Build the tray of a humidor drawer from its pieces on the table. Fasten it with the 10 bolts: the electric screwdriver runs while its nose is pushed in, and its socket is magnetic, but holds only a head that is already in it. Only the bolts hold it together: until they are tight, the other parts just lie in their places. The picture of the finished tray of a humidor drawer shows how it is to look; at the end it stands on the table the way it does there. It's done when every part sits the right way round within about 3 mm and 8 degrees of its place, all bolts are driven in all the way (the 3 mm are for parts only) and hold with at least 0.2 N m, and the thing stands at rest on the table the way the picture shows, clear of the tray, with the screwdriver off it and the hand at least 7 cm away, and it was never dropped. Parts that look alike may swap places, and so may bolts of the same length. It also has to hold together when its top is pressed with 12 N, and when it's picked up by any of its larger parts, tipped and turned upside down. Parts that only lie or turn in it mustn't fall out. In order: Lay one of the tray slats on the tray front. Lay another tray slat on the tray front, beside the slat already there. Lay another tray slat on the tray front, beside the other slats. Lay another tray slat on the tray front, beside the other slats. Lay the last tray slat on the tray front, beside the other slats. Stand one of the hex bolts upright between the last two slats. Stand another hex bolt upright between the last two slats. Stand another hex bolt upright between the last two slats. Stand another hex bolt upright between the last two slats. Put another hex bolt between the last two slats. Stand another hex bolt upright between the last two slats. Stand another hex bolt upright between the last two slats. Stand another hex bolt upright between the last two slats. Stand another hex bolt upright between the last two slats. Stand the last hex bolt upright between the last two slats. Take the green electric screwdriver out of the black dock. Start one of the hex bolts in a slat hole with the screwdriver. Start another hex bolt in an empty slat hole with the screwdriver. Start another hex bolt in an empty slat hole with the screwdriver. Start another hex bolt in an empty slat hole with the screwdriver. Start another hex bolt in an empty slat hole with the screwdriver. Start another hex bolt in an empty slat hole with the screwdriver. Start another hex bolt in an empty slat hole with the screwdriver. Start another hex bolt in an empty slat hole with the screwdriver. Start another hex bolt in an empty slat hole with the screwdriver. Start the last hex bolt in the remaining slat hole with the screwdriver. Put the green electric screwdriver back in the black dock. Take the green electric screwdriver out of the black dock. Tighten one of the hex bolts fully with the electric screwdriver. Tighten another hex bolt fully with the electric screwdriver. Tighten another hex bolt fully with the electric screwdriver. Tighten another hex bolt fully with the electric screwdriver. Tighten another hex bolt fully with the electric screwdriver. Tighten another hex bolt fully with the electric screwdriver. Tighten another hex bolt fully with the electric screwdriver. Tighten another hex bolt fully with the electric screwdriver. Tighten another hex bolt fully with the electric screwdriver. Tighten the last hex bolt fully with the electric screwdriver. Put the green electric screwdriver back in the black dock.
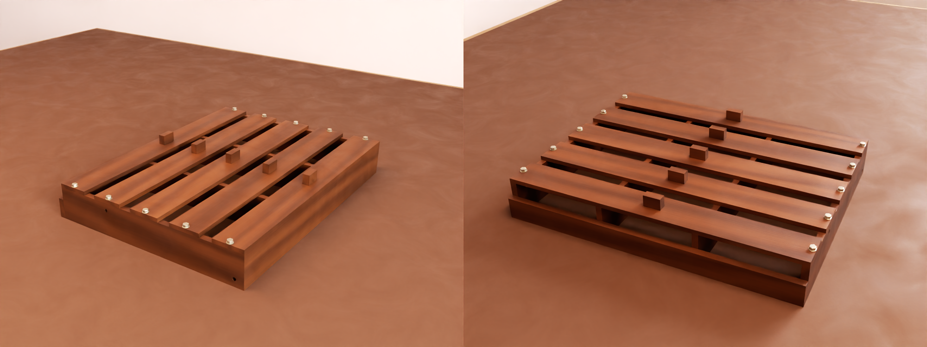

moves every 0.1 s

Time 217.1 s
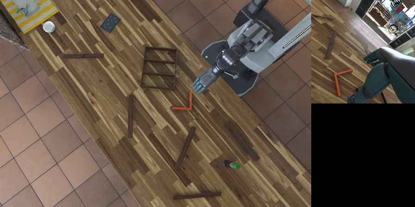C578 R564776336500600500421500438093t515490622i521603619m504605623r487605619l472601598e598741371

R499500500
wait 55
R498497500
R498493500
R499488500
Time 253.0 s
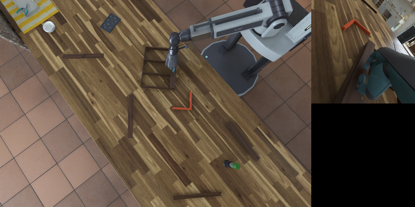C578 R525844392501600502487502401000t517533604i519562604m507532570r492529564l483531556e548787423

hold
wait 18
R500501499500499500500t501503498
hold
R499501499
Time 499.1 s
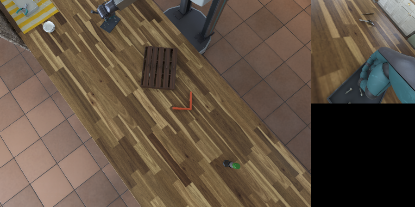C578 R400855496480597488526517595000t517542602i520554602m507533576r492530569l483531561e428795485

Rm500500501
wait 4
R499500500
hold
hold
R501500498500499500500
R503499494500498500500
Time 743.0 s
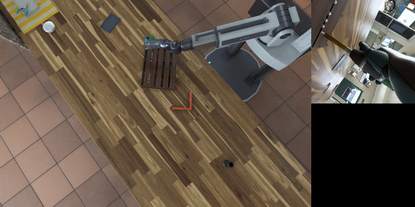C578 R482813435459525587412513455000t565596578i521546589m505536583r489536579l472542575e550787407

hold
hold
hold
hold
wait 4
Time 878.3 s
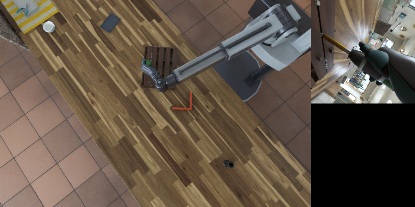C578 R484816393515526595401512512000t564597578i521544587m505534582r489534577l472541574e526790354

R500502500
R500501500
R500501500
hold
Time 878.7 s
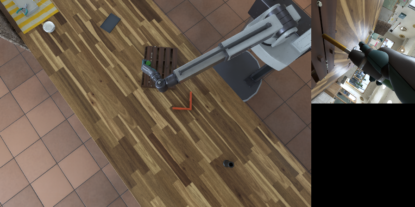C578 R484816393514526595401512512000t564597578i521544587m505534582r489534577l472541574e525791354

hold
hold
hold
hold
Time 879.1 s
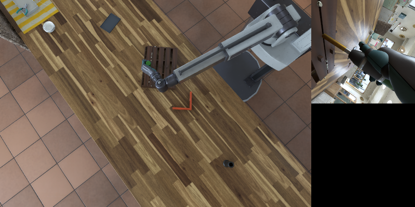C578 R484816393514526595401512512000t564597578i521544587m505534582r489534577l472541574e526791354

hold
hold
hold
hold
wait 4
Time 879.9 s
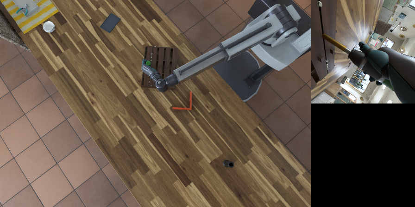C578 R484816393514526595401512512000t564597578i521544587m505534582r489534577l472541574e526791354

hold
hold
hold
hold
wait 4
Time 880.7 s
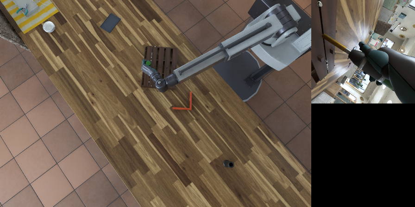C578 R484816393514526595401512512000t564597578i521544587m505534582r489534577l472541574e526791354

R499500500
hold
hold
R501498499
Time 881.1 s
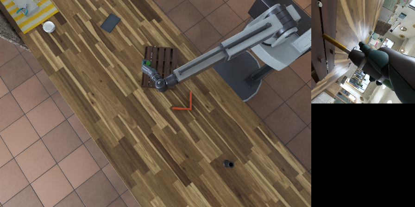C578 R483817393514526595401512512000t564597578i521544587m505534582r489534577l472541574e525791354

R501495499
R501491500
R500490500
R500492500
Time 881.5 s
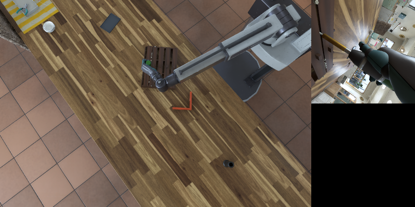C578 R484814393514526595401512512000t564597578i521544587m505534582r489534577l472541574e526789354

hold
hold
hold
hold
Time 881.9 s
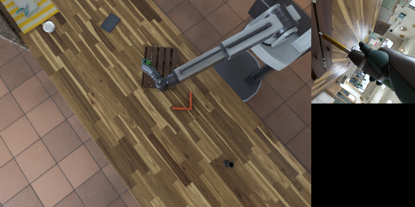C578 R484813393514526595401512512000t564597578i521544587m505534582r489534577l472541574e526788354

hold
hold
hold
hold
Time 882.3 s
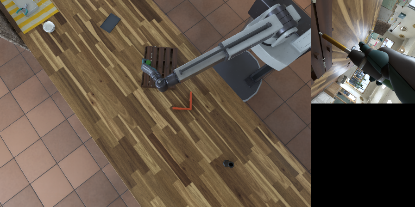C578 R484813393514526595401512512000t564597578i521544587m505534582r489534577l472541574e526788354

hold
hold
hold
hold
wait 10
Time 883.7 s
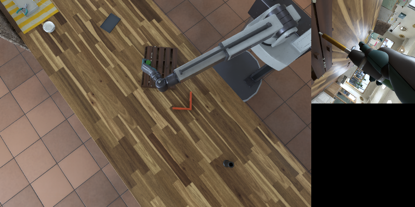C578 R484813393514526595401512512000t564597578i521544587m505534582r489534577l472541574e526788354

R501498499500499501500
R505495497
R511493493499497500500
R518493488499496500500
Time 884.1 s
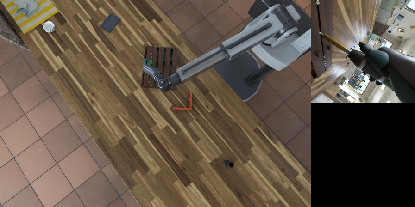C578 R487811391511526596401511508000t564597578i521544587m505534582r489534577l472541574e529787353

R526493482500494500500
R533493477500493500500
R537493474499492500500
R539495473499492500500
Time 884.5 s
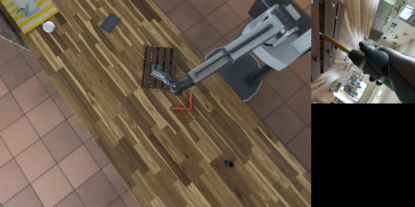C578 R501808381500526596401510497000t564597578i521544587m505534582r489534577l472541574e546784348

R539498472500492499500
R538499473500492499500
R536500475499492500500
R529503480499493500500
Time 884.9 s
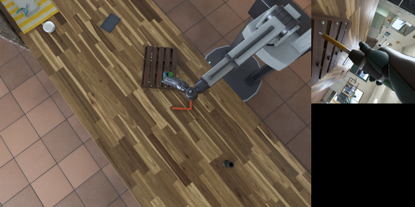C578 R517808370488526596402511485000t564597578i521544587m505534582r489534577l472541574e566784343

R521507485500495500500
R510510493
R502510498
hold
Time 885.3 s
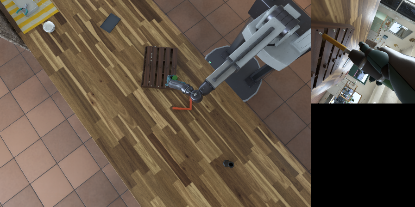C578 R520812367485525596402511482000t564597578i521544587m505534582r489534577l472541574e573787341

hold
hold
R500500501499500499500
hold
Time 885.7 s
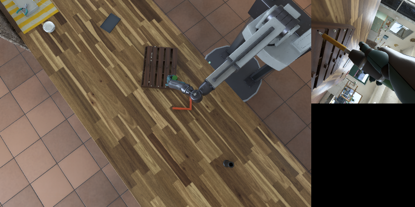C578 R521812368485526595402511482000t564597578i521544587m505534582r489534577l472541574e573787341

hold
R499499500
hold
hold
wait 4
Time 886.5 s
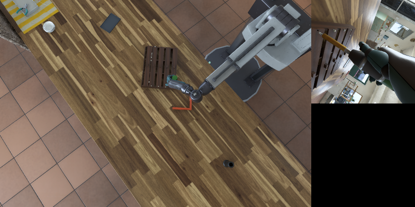C578 R520812368485526595402511482000t564597578i521544587m505534582r489534577l472541574e573787341

hold
hold
hold
hold
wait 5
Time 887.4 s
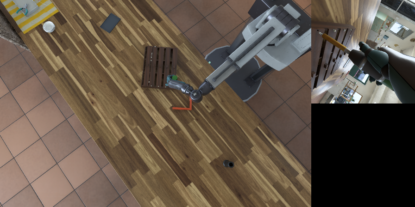C578 R520812368485526595402511482000t564597578i521544587m505534582r489534577l472541574e573787341

hold
R499500500
R499501499
R499503499
hold
R500502499
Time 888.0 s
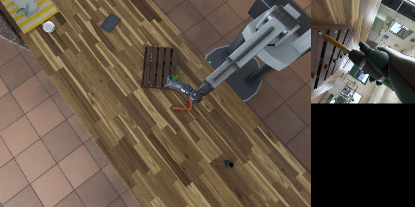C578 R520813367485526595402511482000t564597578i521544587m505534582r489534577l472541574e573788341

hold
R500501500
hold
hold
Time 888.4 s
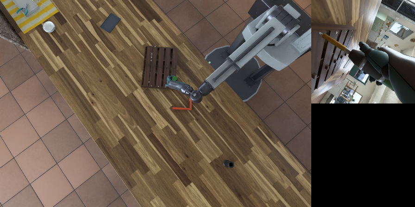C578 R521814367485526595402511482000t564597578i521544587m505534582r489534577l472541574e573788341

hold
hold
hold
hold
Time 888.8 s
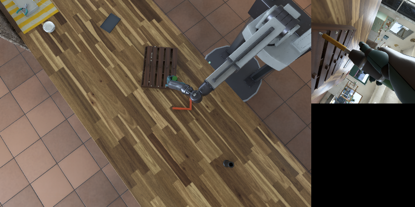C578 R521814367485526595402511482000t564597578i521544587m505534582r489534577l472541574e573788341

hold
hold
hold
hold
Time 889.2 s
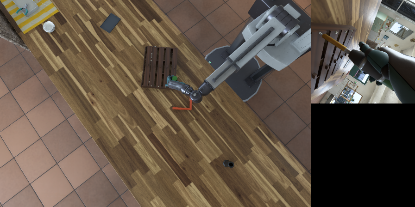C578 R521814367485526595402511482000t564597578i521544587m505534582r489534577l472541574e573788341

hold
hold
hold
hold
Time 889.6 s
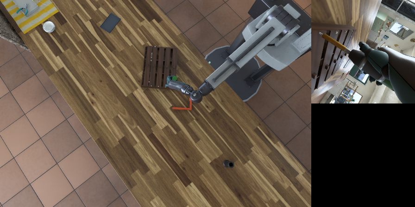C578 R521814367485526595402511482000t564597578i521544587m505534582r489534577l472541574e573788341

hold
hold
hold
hold
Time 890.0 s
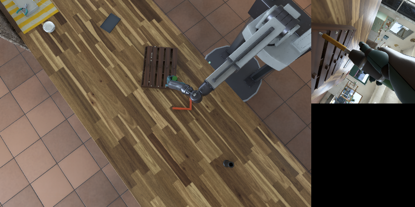C578 R521814367485526595402511482000t564597578i521544587m505534582r489534577l472541574e573788341

hold
hold
hold
hold
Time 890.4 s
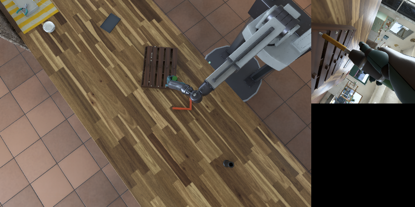C578 R521814367485526595402511482000t564597578i521544587m505534582r489534577l472541574e573788341

hold
hold
hold
hold
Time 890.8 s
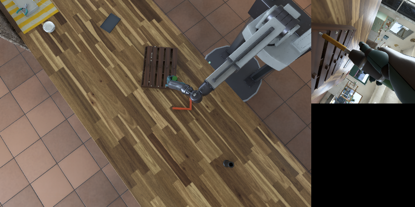C578 R521814367485526595402511482000t564597578i521544587m505534582r489534577l472541574e573788341

hold
hold
hold
hold
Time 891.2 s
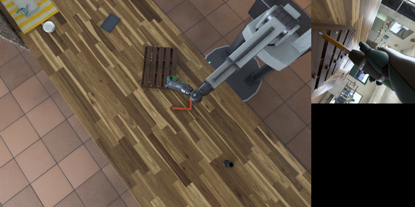C578 R521814367485526595402511482000t564597578i521544587m505534582r489534577l472541574e573788341

R499500500
hold
hold
R500500500
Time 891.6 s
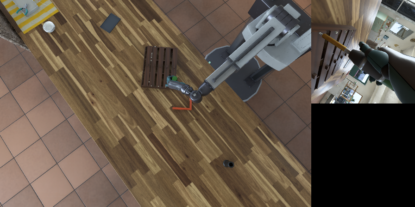C578 R520814367485526595402511482000t564597578i521544587m505534582r489534577l472541574e573788341

R501501500
R501502500
R500502500
R499502500
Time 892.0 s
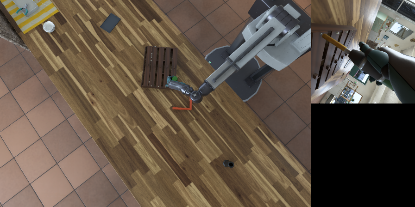C578 R521815367485526595402511482000t564597578i521544587m505534582r489534577l472541574e573789341

hold
hold
hold
hold
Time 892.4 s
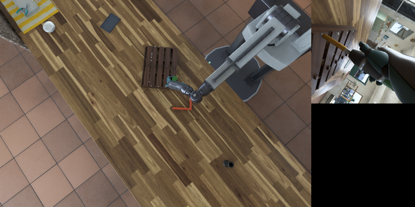C578 R521815367485526595402511482000t564597578i521544587m505534582r489534577l472541574e573789341

hold
hold
hold
hold
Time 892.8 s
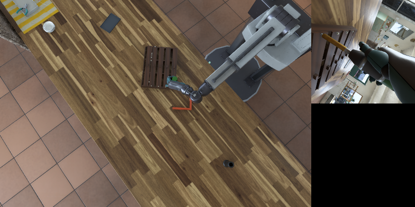C578 R521815367485526595402511482000t564597578i521544587m505534582r489534577l472541574e573789341

hold
hold
hold
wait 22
R499501501
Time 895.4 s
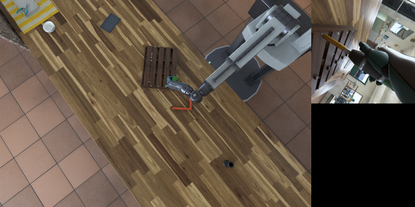C578 R521815367485526595402511482000t564597578i521544587m505534582r489534577l472541574e573789341

R499502502
R499503502
R499505502
hold
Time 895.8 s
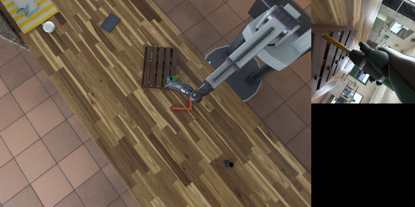C578 R521816367485527595402511482000t564597578i521544587m505534582r489534577l472541574e573790341

R498503502
R498503501
hold
R498503500
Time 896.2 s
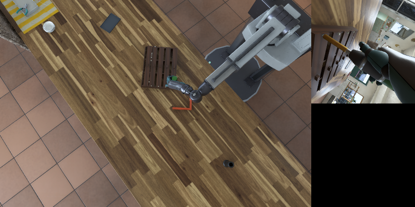C578 R521816368485528595402511482000t564597578i521544587m505534582r489534577l472541574e573790342

hold
R499503500
R500503500
R500502501i500497494
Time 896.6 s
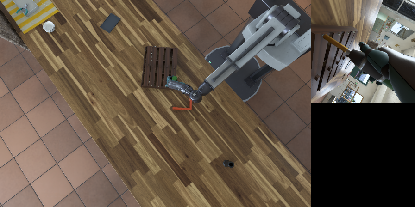C578 R521817368485527595402511481000t564597578i521544587m505534582r489534577l472541574e573790342

hold
hold
hold
R498502500
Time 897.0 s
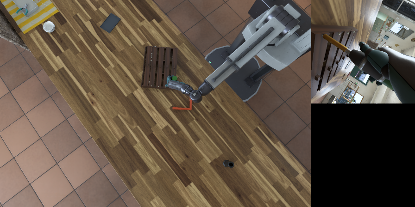C578 R521816368485528595402511482000t564597578i521543587m505534582r489534577l472541574e573790342

hold
hold
hold
R500501500
